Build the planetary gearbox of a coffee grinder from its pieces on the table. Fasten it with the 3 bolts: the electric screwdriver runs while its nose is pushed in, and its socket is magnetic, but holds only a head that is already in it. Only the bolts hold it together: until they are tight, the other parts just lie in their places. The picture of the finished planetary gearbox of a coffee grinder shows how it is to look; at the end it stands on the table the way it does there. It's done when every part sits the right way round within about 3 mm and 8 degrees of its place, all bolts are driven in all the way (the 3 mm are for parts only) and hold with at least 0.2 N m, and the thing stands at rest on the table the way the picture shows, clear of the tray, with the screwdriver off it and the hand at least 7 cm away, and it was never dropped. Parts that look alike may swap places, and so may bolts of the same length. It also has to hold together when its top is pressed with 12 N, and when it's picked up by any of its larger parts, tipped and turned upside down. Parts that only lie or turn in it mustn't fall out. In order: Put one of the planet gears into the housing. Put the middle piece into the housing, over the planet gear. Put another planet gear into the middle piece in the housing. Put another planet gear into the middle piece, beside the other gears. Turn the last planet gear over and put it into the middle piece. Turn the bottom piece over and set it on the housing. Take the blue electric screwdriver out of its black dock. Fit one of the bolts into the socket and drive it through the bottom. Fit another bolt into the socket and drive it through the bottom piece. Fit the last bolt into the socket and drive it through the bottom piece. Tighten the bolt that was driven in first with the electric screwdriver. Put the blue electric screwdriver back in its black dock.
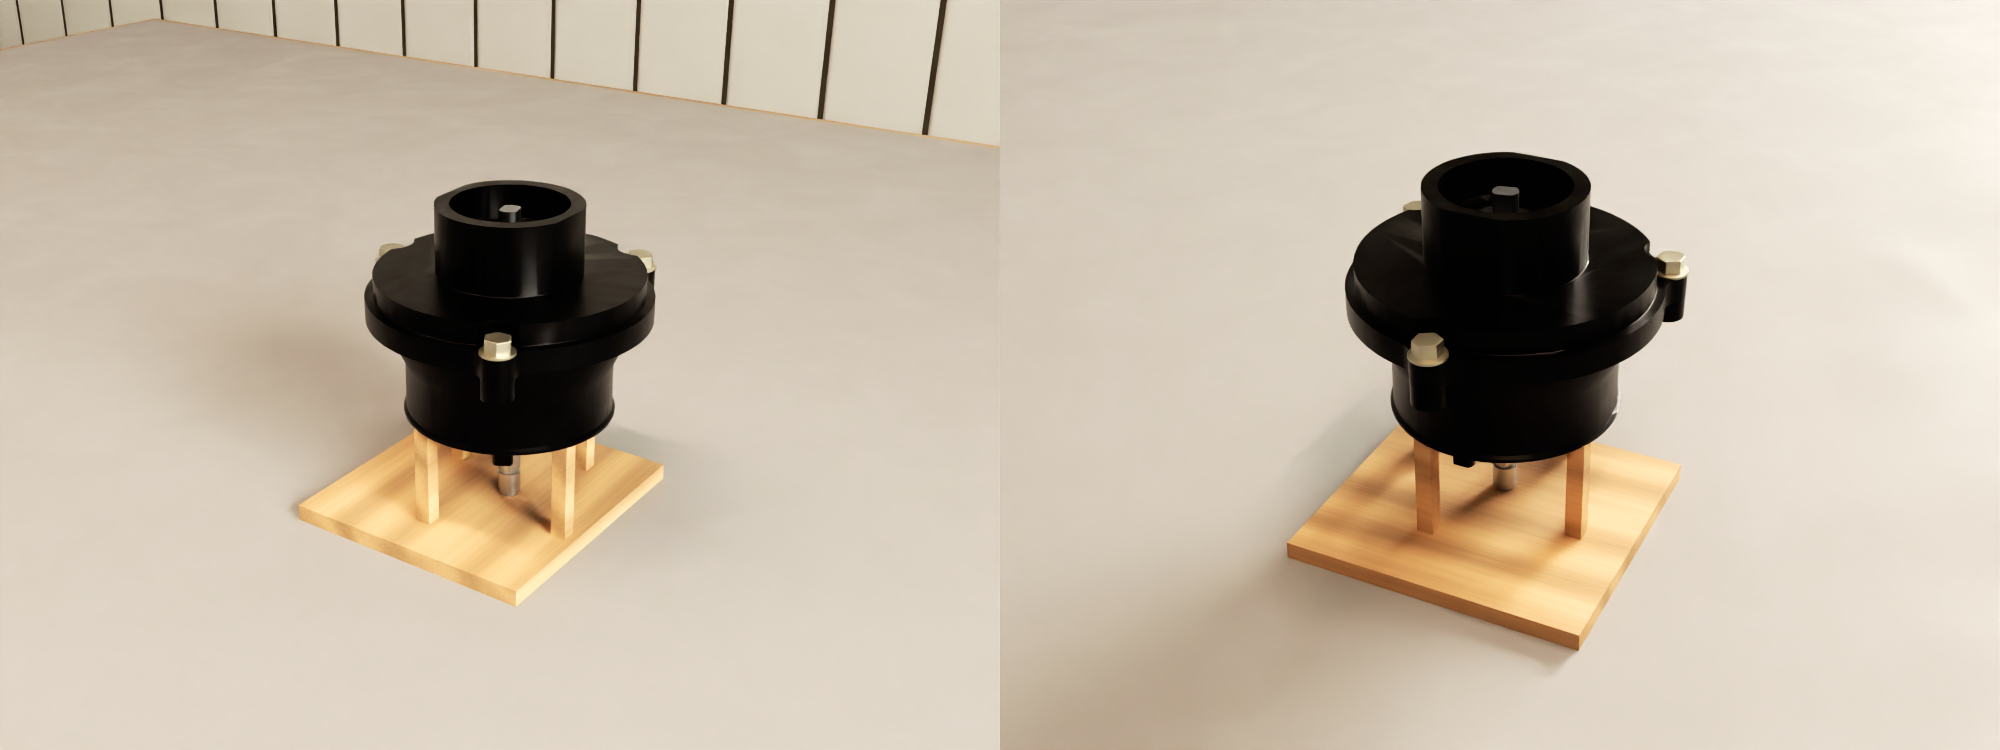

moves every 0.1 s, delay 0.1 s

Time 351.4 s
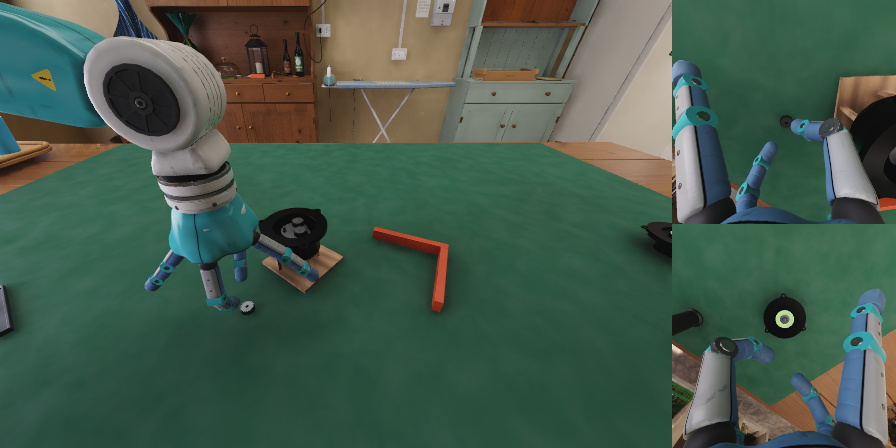C535 R652526327500600499600500505030t500478612i592500612m500521611r405500610e640468256 L469561299500600500493500600025t500520623i596500609m500481623r404500608e401488285 E497535

hold
R500498499
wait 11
L500500500
L500503500500498500500
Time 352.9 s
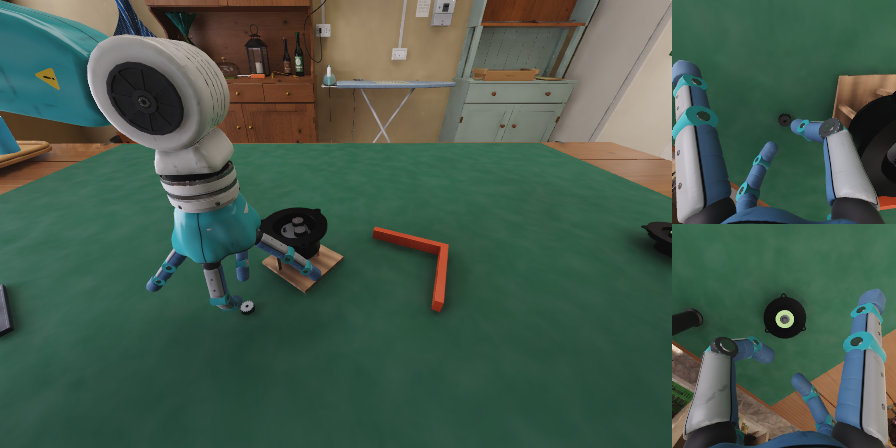C535 R652526327500600499600500505030t500478612i592500612m500521611r405500610e641468256 L470561299500600500492500600025t500520623i596500609m500481623r404500608e401488285 E497535

L500508499500497500500
L500512500500497500500
L500514500500497500500
L500512499
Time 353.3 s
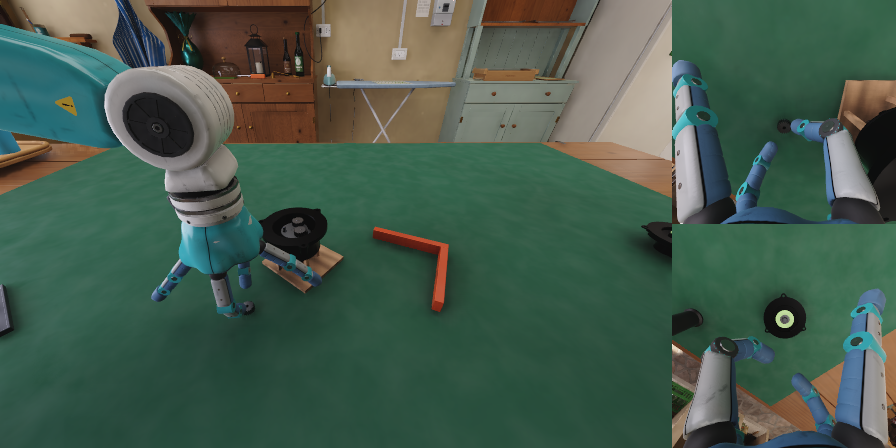C535 R652526327500600499600500505030t500478612i592500612m500521611r405500610e641468256 L470566299500600500488500599025t500520623i596500609m500481623r404500608e402491285 E497535

L500508499
L500504499
L500501499
hold
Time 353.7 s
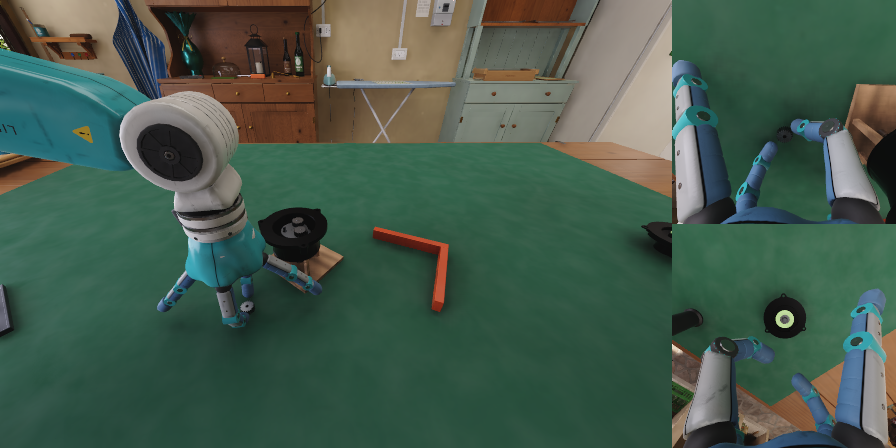C535 R652526327500600499600500505030t500478612i592500612m500521611r405500610e641468256 L470570299500600500487500599025t500520623i596500609m500481623r404500608e402494284 E497535

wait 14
L501499500
hold
L501499499
hold
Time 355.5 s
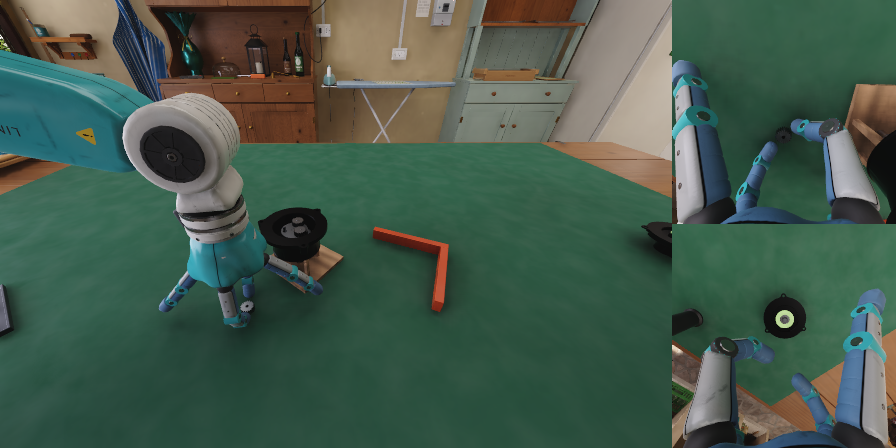C535 R652526327500600499600500505030t500478612i592500612m500521611r405500610e641468256 L470570299500600500487500599025t500520623i596500609m500481623r404500608e403494284 E497535

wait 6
L500498500
hold
hold
hold
hold
hold
Lt500498500m500502500
Lt500496500m500505500
hold
Lt500496501m500505500
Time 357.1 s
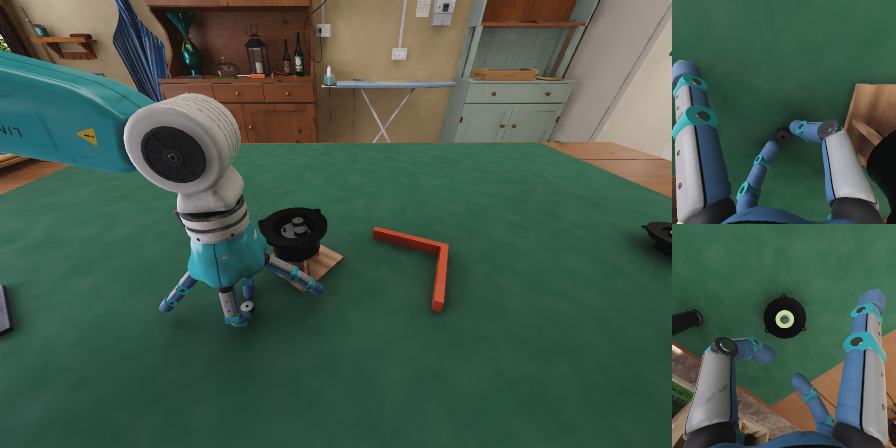C535 R652526327500600499600500505030t500478612i592500612m500521611r405500610e641468256 L470570299500600500487500599021t500517623i596500609m500483623r404500608e403494284 E497535

Lt500496501m500505500
Lt500496500m500505500
Lt500498499m500503499
Lt500493496i499500501m500511494r502500502
Lt500488493i496500503m500518489r504500503
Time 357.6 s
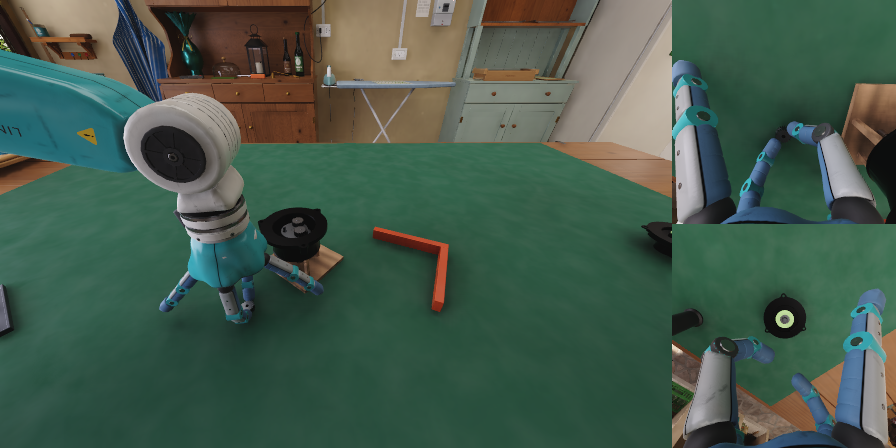C535 R652526327500600499600500505030t500478612i592500612m500521611r405500610e641468256 L470570299500600500487500599014t500514624i596500609m500486624r404500608e403494284 E497535

Lt500487492i493500505m500520487r505500504
Lt500490495m500514492r505500504
Li495500504m500512493r505500504
Lt500492496i494500504m500514492r505500504
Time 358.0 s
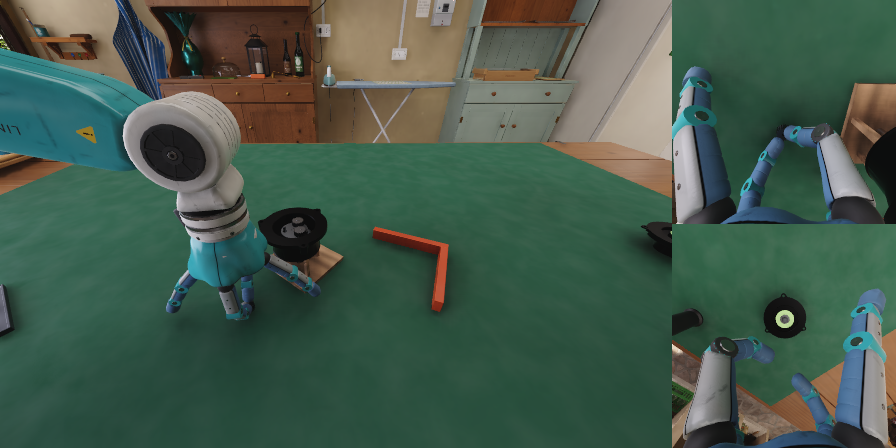C535 R652526327500600499600500505030t500478612i592500612m500521611r405500610e641468256 L470569299500600500487500599005t500510621i589500614m500491621r409500612e403494284 E497535

Lt500491495m500515491r506500504
Li494500504r506500504
Li494500503r506500503
L500498499i494500503r506500503
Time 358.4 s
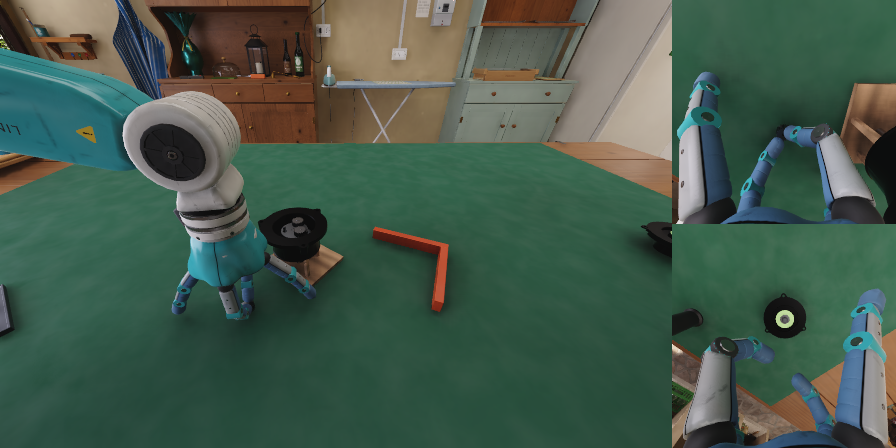C535 R652526327500600499600500505030t500478612i592500612m500521611r405500610e641468256 L470569299500600500487500599005t500510621i584500618m500491621r415500617e403494284 E497535

L499494499i494500503r506500503
L499491500i495500502
L500489500t500490494r503500502
L500490499i498500501r503500502
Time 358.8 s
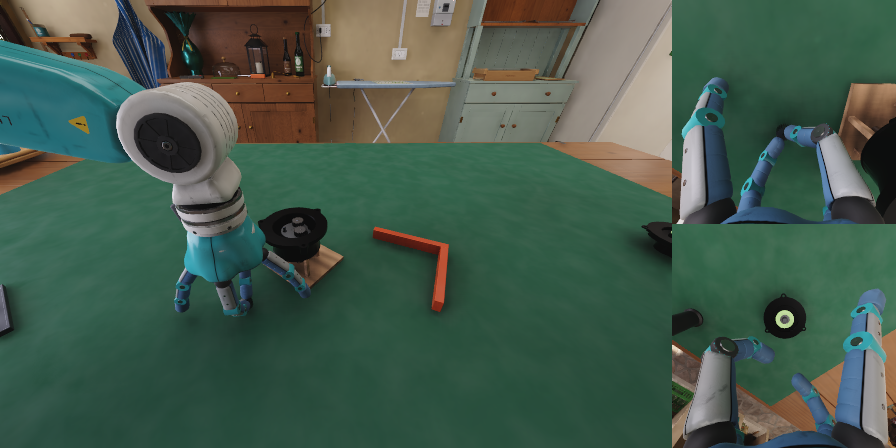C535 R652526327500600499600500505030t500478612i592500612m500521611r405500610e641468256 L470567299500600500487500599005t500510622i577500621m500491621r421500620e402493284 E497535

Lr503500502
hold
hold
hold
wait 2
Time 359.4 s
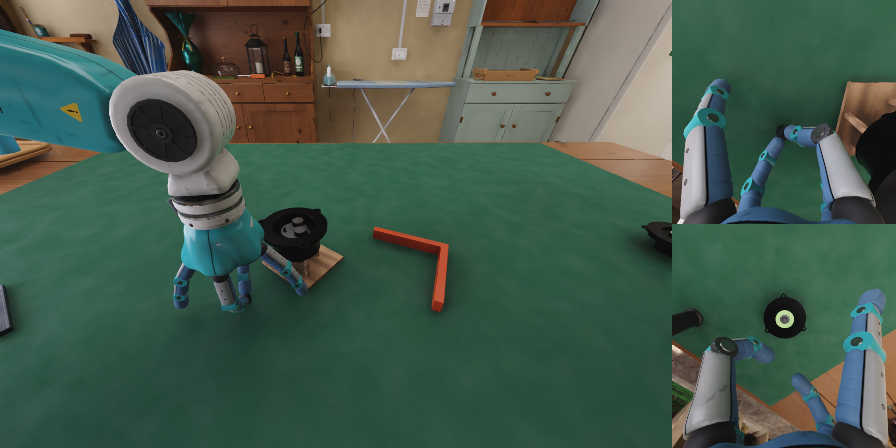C535 R652526327500600499600500505030t500478612i592500612m500521611r405500610e641468256 L470566299500600500487500599005t500510622i576500622m500491621r424500622e402492284 E497535

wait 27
L500497500
L500495500
L500491500
L502483501
L503476503
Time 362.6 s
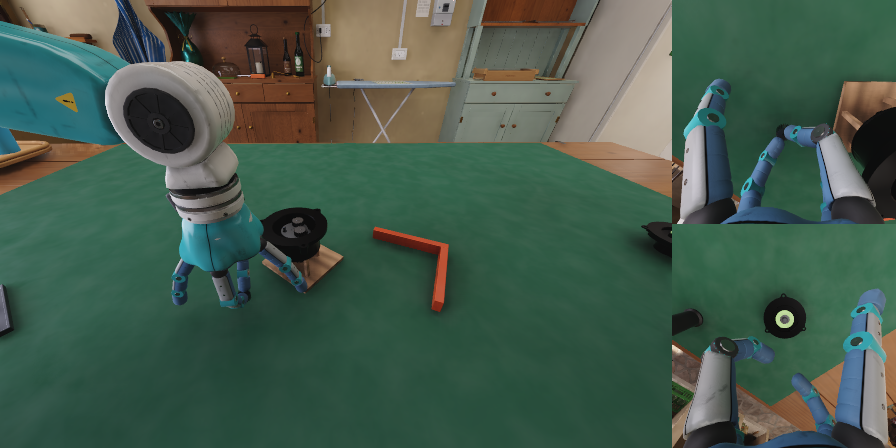C535 R652526327500600499600500505030t500478612i592500612m500521611r405500610e641468256 L470563299500600500487500599005t500510622i576500622m500491621r424500622e402491285 E497535

L504469505501500500500
L504465507
L506467511501501499500
L509473515
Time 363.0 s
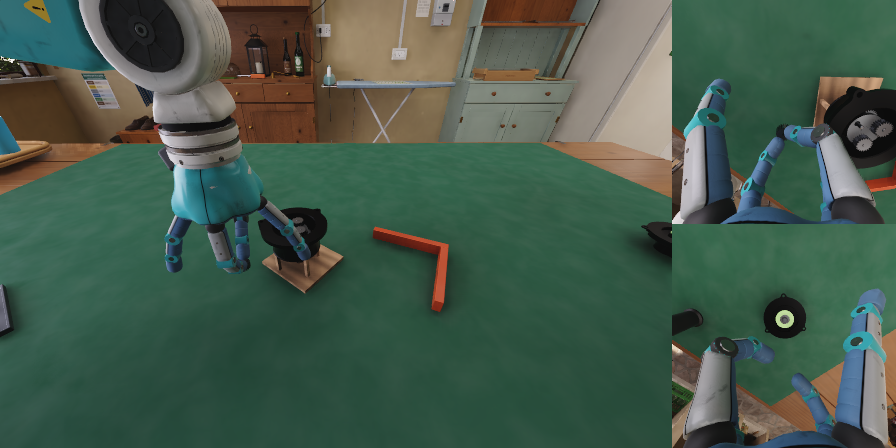C535 R652526327500600499600500505030t500478612i592500612m500521611r405500610e641468256 L472550303500600501487499599005t500510622i576500622m500491621r424500622e402484286 E497535

L512481521501501499500
L514488526
L514492526501501499500
L512494523502501499500
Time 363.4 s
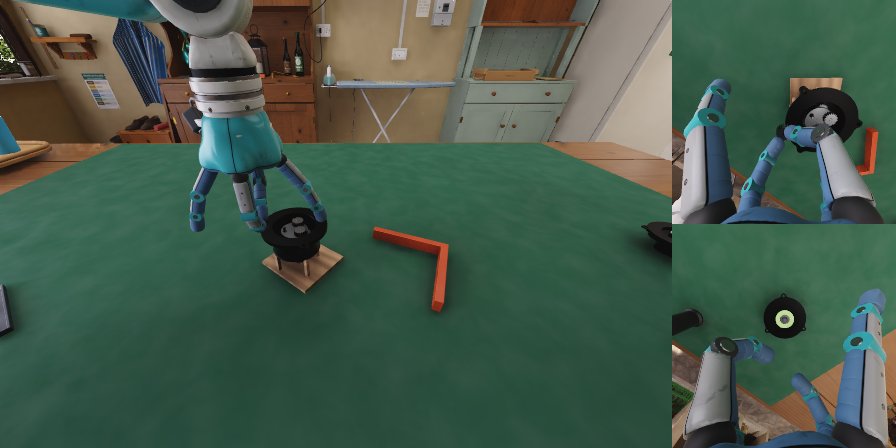C535 R652526327500600499600500505030t500478612i592500612m500521611r405500610e641468256 L477543313502600502489498599005t500510622i576500622m500491621r424500622e407480289 E497535

L509497516
L506500509
L503502504
L501503500
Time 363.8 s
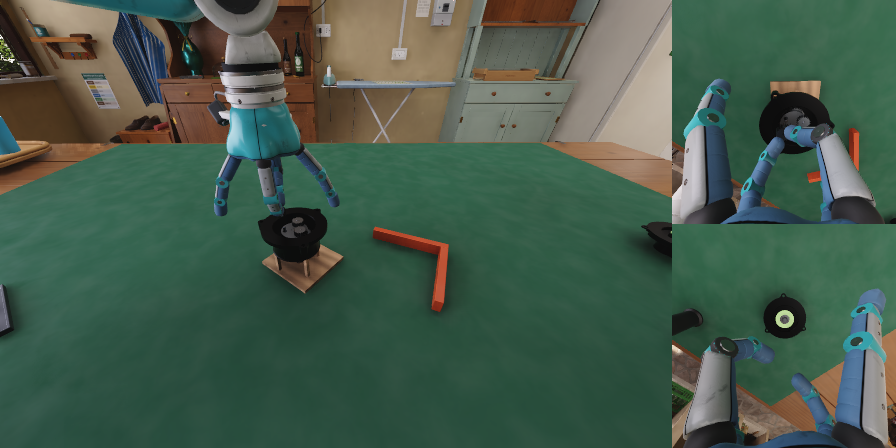C535 R652526327500600499600500505030t500478612i592500612m500521611r405500610e641468256 L481543319502600503489497599005t500510622i576500622m500491621r424500622e413480290 E497535

L500502499
hold
hold
hold
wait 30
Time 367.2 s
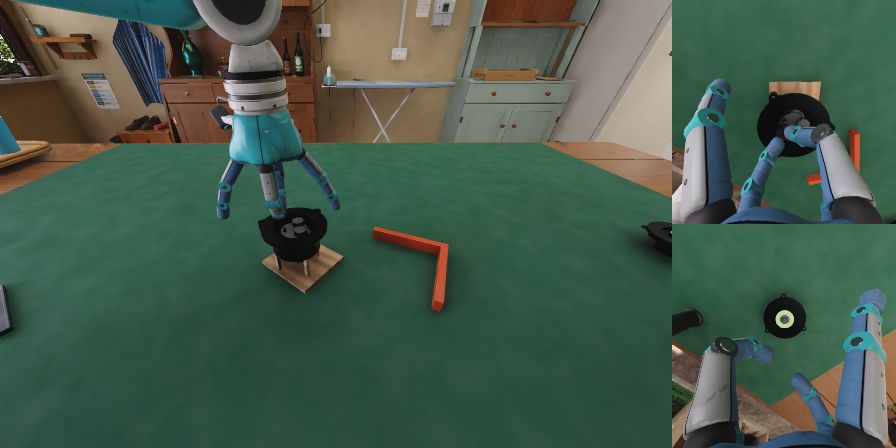C535 R652526327500600499600500505030t500478612i592500612m500521611r405500610e641468256 L481545319502600503489497599005t500510622i576500622m500491621r424500622e413480290 E497535

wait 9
L500499499500500499500
L501501499
L501502499500500499500
L501503499500499498500
L501504500
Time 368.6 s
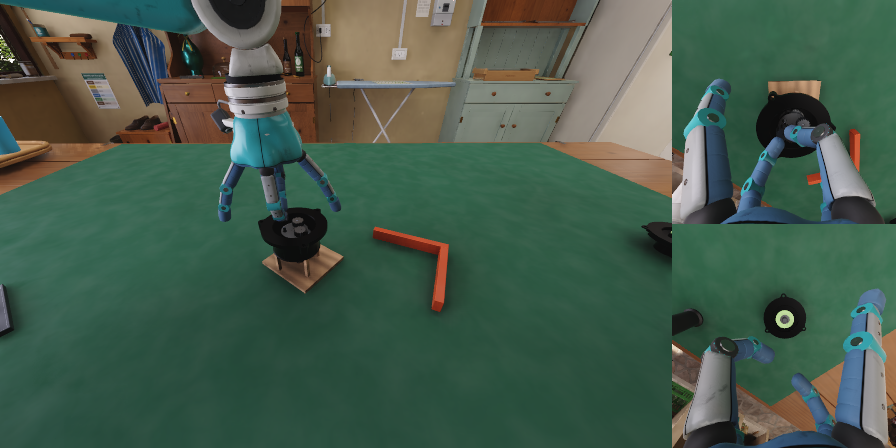C535 R652526327500600499600500505030t500478612i592500612m500521611r405500610e641468256 L481546319504600503489497599005t500510622i576500622m500491621r424500622e413481290 E497535

L500503499
L500503499
L500503499
L500502499
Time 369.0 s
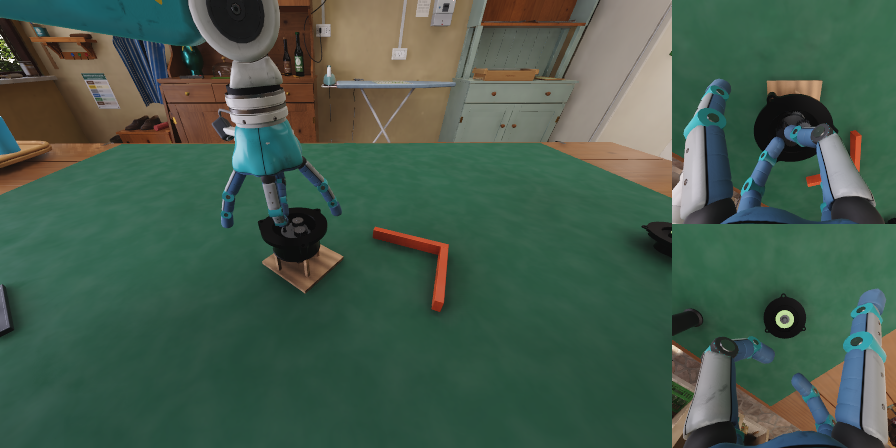C535 R652526327500600499600500505030t500478612i592500612m500521611r405500610e641468256 L481548319505600503488497599005t500510622i576500622m500491621r424500622e413483290 E497535

L501501499
L501501500
L500501500
L500502499
